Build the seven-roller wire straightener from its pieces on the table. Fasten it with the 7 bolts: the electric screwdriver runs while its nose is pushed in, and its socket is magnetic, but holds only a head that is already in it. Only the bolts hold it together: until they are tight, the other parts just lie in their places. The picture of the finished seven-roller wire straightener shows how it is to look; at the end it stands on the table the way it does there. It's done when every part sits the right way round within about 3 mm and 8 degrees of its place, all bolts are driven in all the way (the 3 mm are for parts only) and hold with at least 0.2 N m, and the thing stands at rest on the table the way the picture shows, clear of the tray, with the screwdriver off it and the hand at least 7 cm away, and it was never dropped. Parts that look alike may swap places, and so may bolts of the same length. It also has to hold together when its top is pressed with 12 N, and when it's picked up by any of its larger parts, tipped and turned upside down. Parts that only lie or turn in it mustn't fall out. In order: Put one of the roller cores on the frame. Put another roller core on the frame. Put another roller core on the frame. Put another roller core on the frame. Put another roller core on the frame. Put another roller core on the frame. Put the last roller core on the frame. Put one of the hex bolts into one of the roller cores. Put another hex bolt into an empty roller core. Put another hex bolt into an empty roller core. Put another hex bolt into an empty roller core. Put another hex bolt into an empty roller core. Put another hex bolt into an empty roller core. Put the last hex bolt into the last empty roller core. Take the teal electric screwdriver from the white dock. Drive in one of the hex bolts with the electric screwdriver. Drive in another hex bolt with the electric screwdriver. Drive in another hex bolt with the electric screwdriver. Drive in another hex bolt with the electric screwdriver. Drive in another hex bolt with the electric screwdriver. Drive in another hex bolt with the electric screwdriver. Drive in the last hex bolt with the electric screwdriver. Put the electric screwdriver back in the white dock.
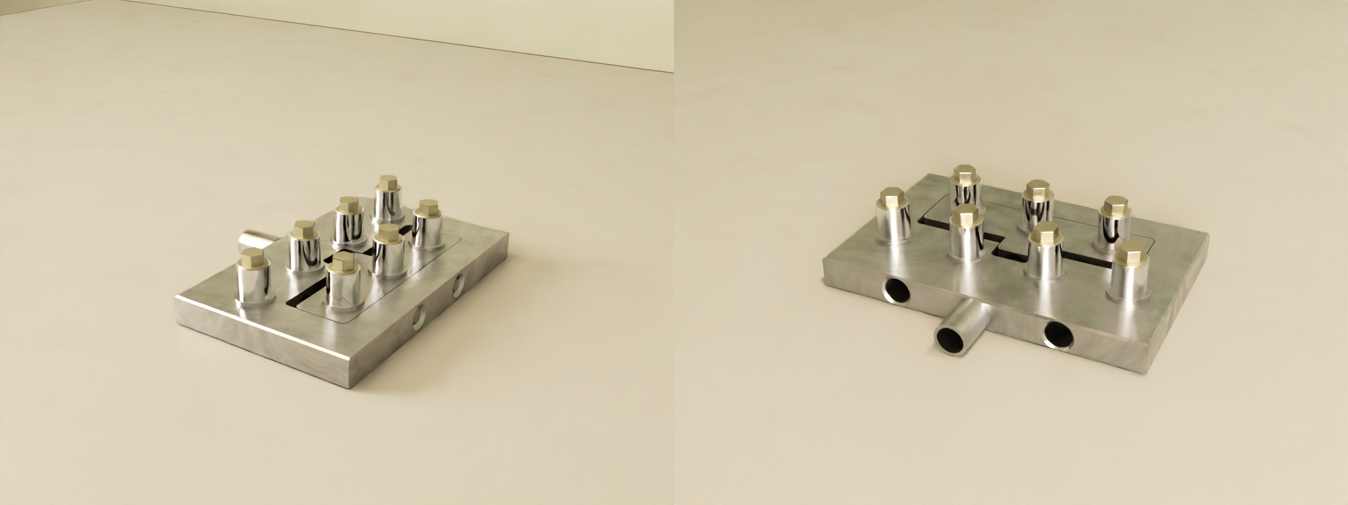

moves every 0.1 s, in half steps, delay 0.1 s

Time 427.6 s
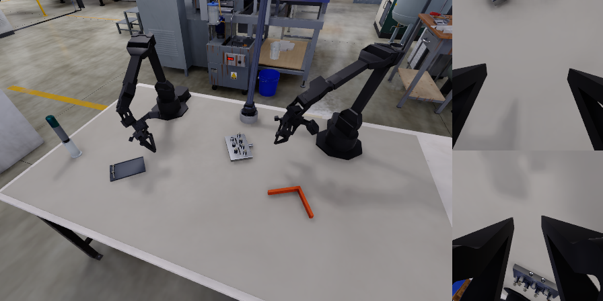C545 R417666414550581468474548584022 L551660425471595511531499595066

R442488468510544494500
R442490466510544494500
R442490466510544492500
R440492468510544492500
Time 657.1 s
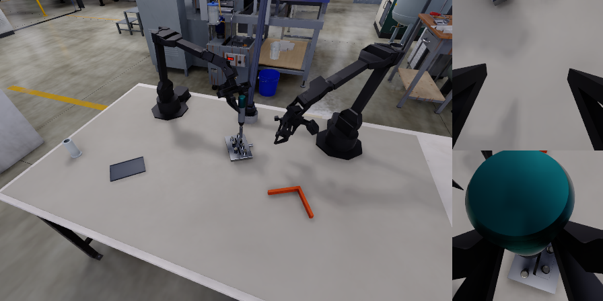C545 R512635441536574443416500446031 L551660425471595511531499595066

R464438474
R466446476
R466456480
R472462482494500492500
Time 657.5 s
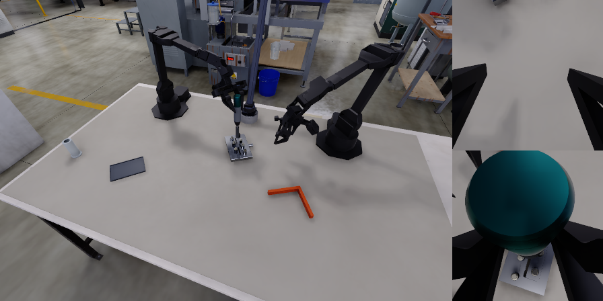C545 R507633438537573443416501446031 L551660425471595511531499595066

R478464484
R486474486494500494500
R494480488496500494500
R498482490496500496500
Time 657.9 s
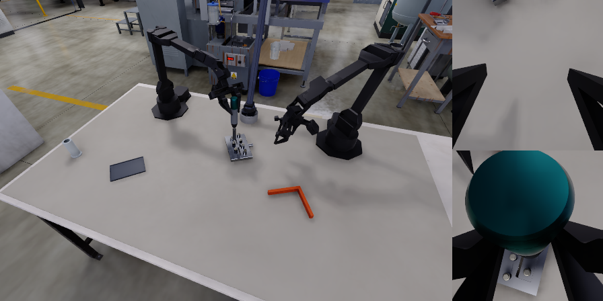C545 R505634435537573443416500446031 L551660425471595511531499595066

R500484490
hold
R500484492
hold
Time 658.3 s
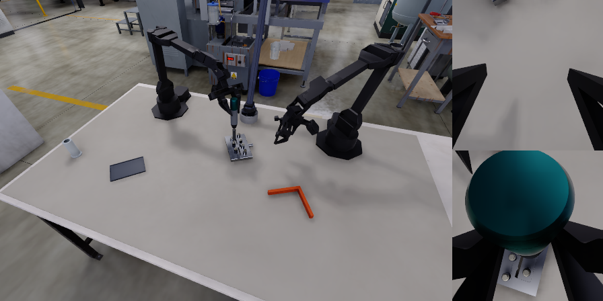C545 R505635435537574443416501446031 L551660425471595511531499595066

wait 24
R500478492
hold
hold
hold
hold
hold
hold
hold
hold
hold
hold
hold
R502476492
R506476492
R508478492
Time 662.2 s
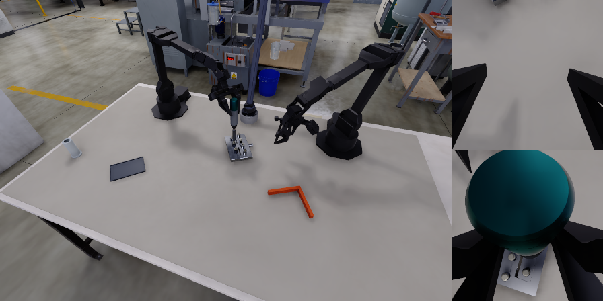C545 R504635435537574443416501446031 L551660425471595511531499595066

R508478492
R508476492
R508476492496502494500
R508478492
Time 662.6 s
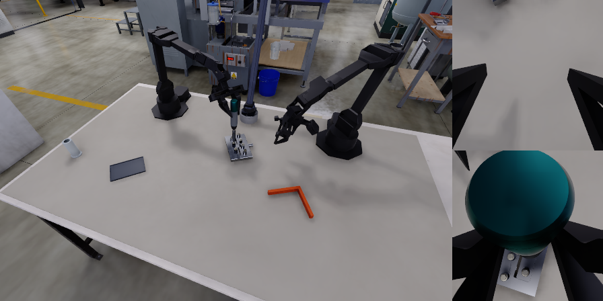C545 R505636435536574444416500446031 L551660425471595511531499595066

R508478492496500496500
R508480494
R506484494496500498500
hold
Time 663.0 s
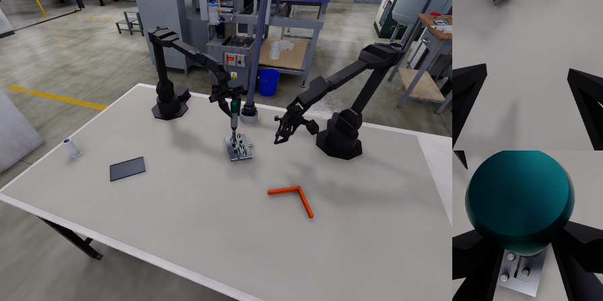C545 R505637435535575444415500447031 L551660425471595511531499595066

R506486496
hold
hold
hold
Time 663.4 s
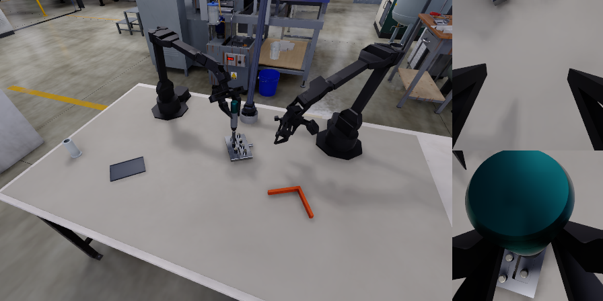C545 R505637434535575443415499447031 L551660425471595511531499595066

R506484498
R506468498496498494500
R504446498492498490500
R502436498490498490500
R502434498490498488500
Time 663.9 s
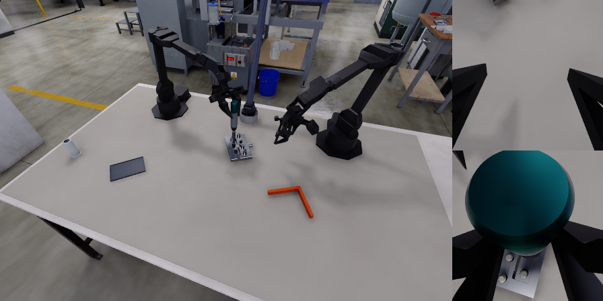C545 R505637434535575443416499446031 L551660425471595511531499595066

R502432498
R502434498
hold
hold
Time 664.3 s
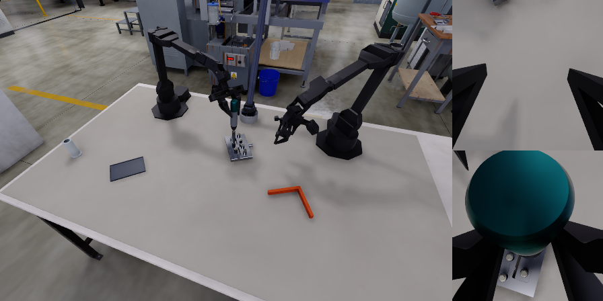C545 R504636435536574443416499446031 L551660425471595511531499595066

hold
hold
hold
hold
hold
hold
hold
hold
R502442496490498490500
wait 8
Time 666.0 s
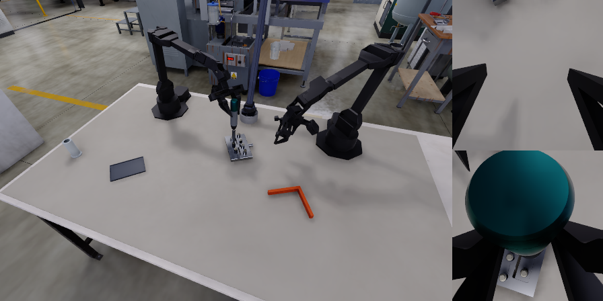C545 R505636435536574443416499446031 L551660425471595511531499595066

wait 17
R502446496
R504456494492502490500
R504470494496504492500
R504478492
R506480492496504494500
R506482492
